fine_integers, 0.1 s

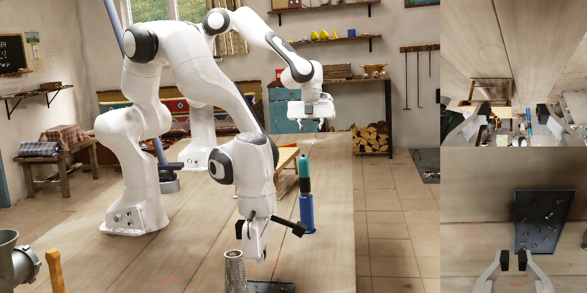R 501 -717 72, 0 0 -100, -3 -100 0, 12. L 541 336 164, -6 -42 -91, 99 -14 0, 60. Camera 720 -1784 579, -26 94 -22, 97 24 -9
50092,-71707,7184,-31391,393,11,1178,54060,33611,16412,21304,18451,-4703,5959

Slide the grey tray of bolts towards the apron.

50091,-71709,6984,-31393,398,16,1179,54063,33591,16419,21305,18455,-4698,5959
